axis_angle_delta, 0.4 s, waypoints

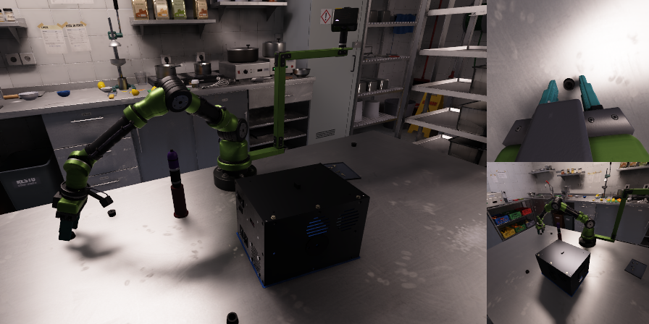R 82 -565 26, -10 -36 -93, -96 26 0, 44. Camera 886 -369 524, -83 38 -42, 43 90 -3

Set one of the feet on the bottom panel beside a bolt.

position: 0.0 -0.1 -0.9; rotation: -0.67 -0.06 0.74 0.1
